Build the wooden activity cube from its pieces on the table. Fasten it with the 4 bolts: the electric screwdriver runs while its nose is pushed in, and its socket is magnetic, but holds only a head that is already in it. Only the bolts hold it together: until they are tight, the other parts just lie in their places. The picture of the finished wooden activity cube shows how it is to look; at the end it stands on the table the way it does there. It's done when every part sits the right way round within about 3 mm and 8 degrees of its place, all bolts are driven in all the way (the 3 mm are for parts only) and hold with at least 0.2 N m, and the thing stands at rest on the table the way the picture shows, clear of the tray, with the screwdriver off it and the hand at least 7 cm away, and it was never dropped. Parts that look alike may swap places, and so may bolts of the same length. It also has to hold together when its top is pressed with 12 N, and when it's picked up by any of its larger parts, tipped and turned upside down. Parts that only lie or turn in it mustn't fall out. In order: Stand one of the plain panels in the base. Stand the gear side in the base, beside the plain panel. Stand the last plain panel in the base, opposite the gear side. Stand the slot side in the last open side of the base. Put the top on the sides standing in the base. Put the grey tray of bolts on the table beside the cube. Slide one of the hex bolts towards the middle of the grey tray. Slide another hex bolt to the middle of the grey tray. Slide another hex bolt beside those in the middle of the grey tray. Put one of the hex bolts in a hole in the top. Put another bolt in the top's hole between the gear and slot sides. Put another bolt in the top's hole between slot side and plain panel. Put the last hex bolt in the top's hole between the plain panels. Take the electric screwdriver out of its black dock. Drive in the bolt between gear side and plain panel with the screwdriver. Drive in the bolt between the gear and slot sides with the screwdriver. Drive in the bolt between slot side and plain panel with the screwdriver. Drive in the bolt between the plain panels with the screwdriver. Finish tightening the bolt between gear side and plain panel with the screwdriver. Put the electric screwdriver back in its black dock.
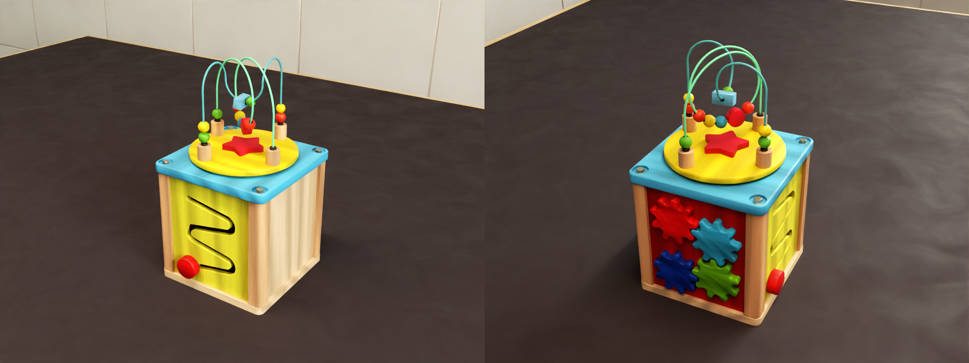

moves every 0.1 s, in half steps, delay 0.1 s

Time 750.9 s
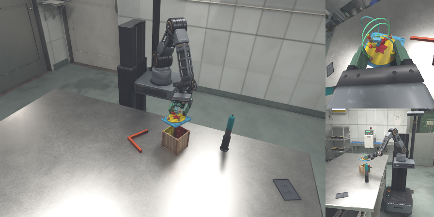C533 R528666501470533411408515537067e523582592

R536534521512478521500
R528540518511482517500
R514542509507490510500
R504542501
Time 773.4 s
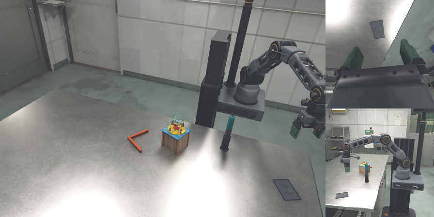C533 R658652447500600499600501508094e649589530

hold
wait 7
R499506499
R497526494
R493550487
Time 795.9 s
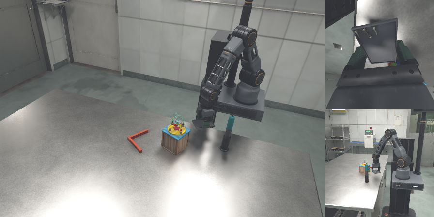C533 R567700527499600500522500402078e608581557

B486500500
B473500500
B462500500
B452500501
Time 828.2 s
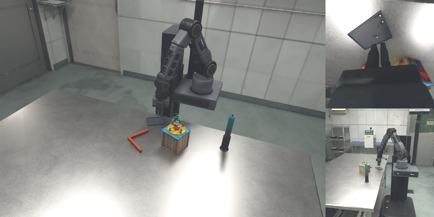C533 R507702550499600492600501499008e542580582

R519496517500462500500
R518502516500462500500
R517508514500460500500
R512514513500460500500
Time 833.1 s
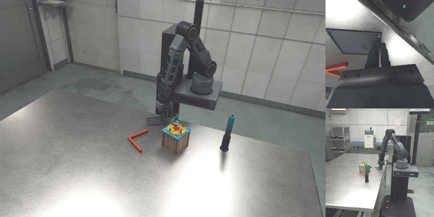C533 R512714555502600493589501546008e536585578

R501516499
R501512499
hold
hold
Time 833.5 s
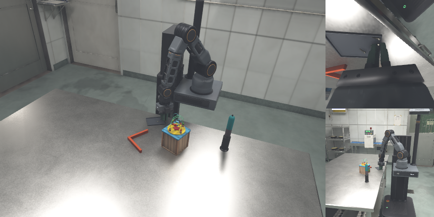C533 R512716555502600493589501546008e535587577

hold
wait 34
R500502500500500500492
hold
hold
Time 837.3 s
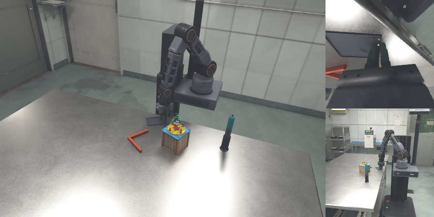C533 R512716555502600494589501546008e535587577

hold
hold
hold
hold
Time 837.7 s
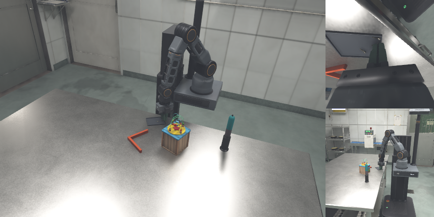C533 R512716555502600494589501546002e535587577

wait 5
R501500499
R500488500
R499482499500506500500
R493488498500514500500
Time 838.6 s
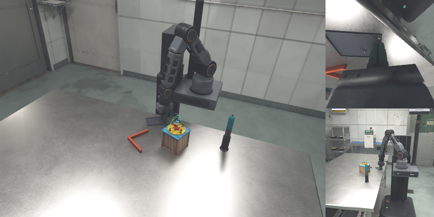C533 R512714555502600493589501546002e536585578

R489496494500520500500
R485500493500524500500
R485500493500526500500
R485500493500526500500
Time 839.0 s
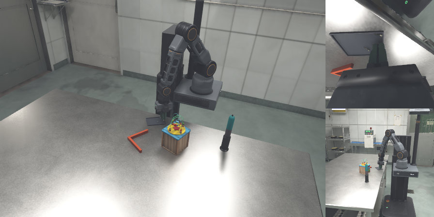C533 R509713554501600493596501529002e535586578

R486500491500524500500
R487500493500524500500
R485500493500526500500
R483500494500526500500
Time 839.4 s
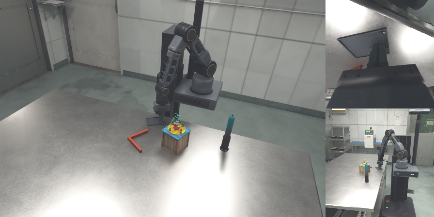C533 R507713552500600493599501513002e535587577

R483500494500524500500
R485500493500524500500
R485500493500524500500
R486500494500524500500
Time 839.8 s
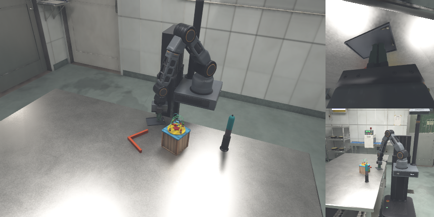C533 R503713551499600493600501495002e533588577

R485500493500526500500
R485500493500526500500
R485500493500524500500
R486500494500524500500
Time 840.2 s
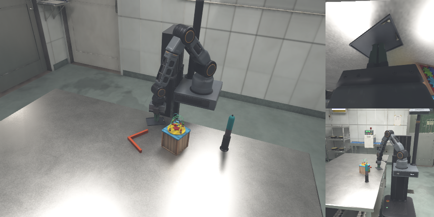C533 R500713549498600493597500477002e532589577

R486500494500526500500
R486500491499526501500
R486500491500520500500
R490504496500514500500
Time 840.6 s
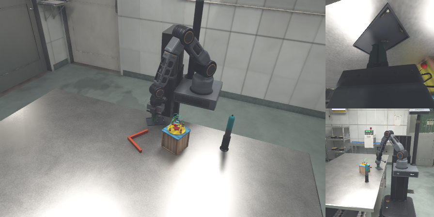C533 R497713548496600493591501459002e531590576

R494510497500510500500
R497514500
R499512499
R500506500
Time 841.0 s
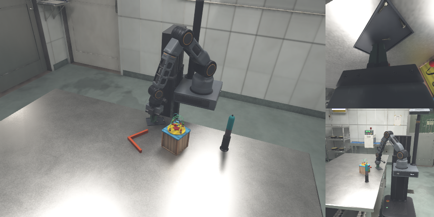C533 R495715547496600494589500454002e530591575

hold
hold
hold
R500502500500500500514
R500502500500500500507
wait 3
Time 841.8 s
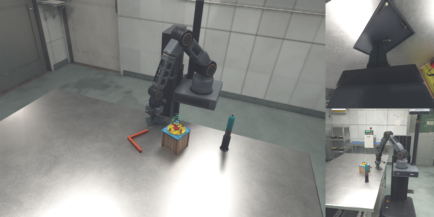C533 R495716547496600494589500454008e530592575

hold
hold
hold
hold
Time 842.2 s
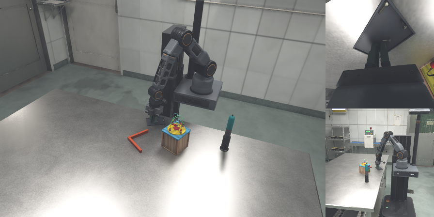C533 R495716547496600493589500454008e530592575

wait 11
R500498500
R501482501
R501464501500496500500
R508450506500486500500
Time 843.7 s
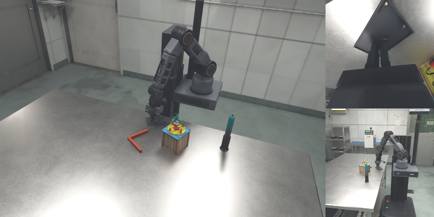C533 R496712547496600493589500455008e532589576

R517448512500474500500
R526456519500466500500
R531466523500462500500
R535480528500462500500
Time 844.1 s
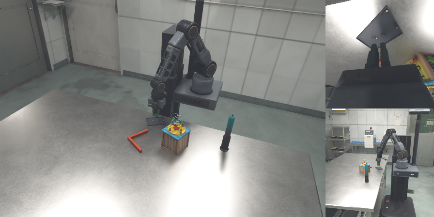C533 R500703551497600493597501476008e539582582

R538490530500462500500
R536502529500462500500
R532514525501462499500
R525530517501466499500
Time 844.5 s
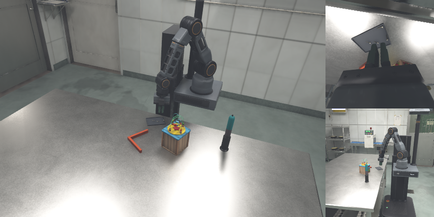C533 R508703557499600492600501504008e542579585

R517544512500472500500
R508548506500484500500
R503542503
R499524501
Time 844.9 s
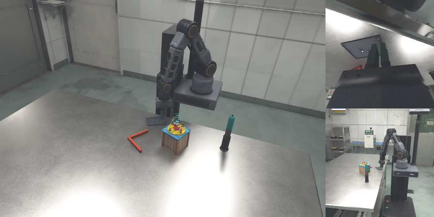C533 R510712558501600493598501517008e536584581

hold
hold
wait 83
R501502499
R503512497
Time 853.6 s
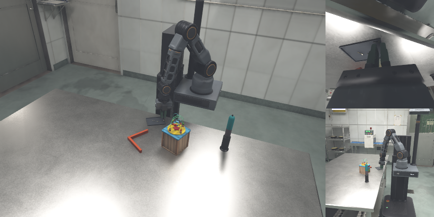C533 R510713559501600493599501517008e535585580

R503518497
R501516499
R500508500
hold
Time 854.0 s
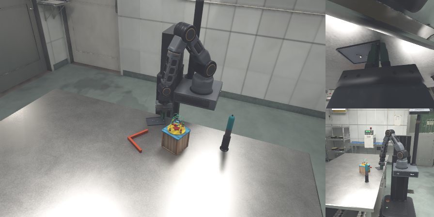C533 R510716558500600493599501517008e534586579

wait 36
R500502500500500500492
hold
hold
hold
hold
hold
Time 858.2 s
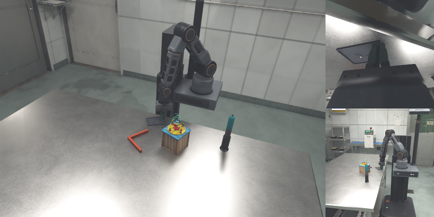C533 R510716558500600493598501517002e534586579

hold
hold
hold
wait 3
R497496500500502500500
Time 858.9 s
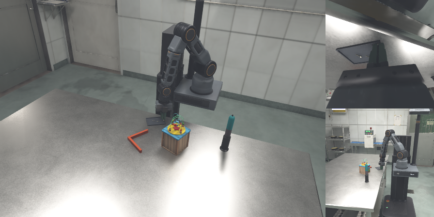C533 R510716558500600493598501517002e534586579

R496488499500504500500
R487486496500510500500
R479492490500518500500
R472498488500524500500
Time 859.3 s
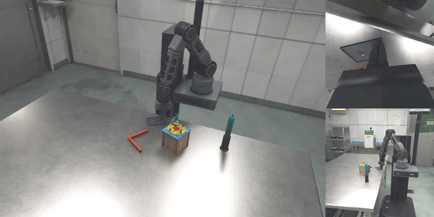C533 R508714557500600493600501510002e534586580

R472502488500524500500
R471500487500524500500
R471500487500526500500
R471500487500526500500
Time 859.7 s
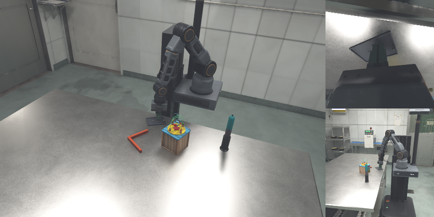C533 R502714554499600493600501491002e532588579

R471500487499526501500
R471498487500524500500
R471498487500524500500
R471498487500526500500
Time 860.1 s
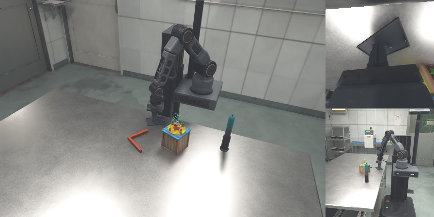C533 R495714551497600493596501471002e530589578

R472500488500526500500
R473502490500522500500
R479504493500518500500
R487508496
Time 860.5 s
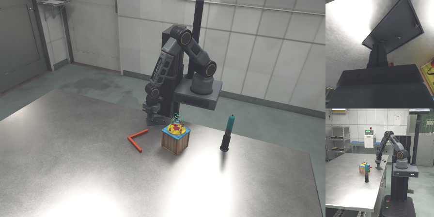C533 R490714549497600494590500457002e528592577

R494512497499504501500
R499510499
hold
hold
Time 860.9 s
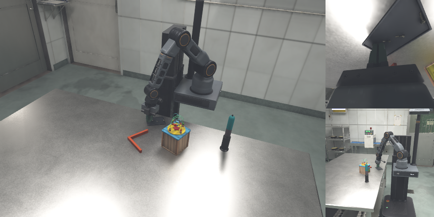C533 R489716549496600493590500456002e527593577

hold
hold
R500500500501500499514
R500500500501500499507
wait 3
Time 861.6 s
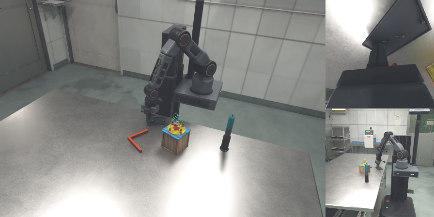C533 R489716549497600494590500456008e527593576

hold
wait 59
R503488500
R503472500
R504458501499508501500
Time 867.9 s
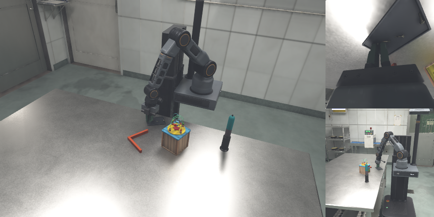C533 R490714549497600494590500456008e528591577

R507456502500520503500
R511460500500528503500
R516468502500532500500
R518474502499536501500
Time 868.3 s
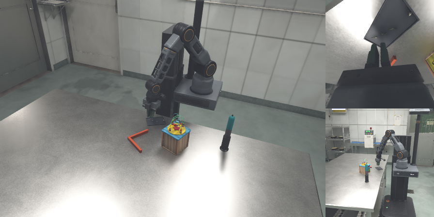C533 R492705549494600494580501440008e534585580

R520478500499536501500
R523480500499536501500
R523484503500536500500
R525490503499536501500
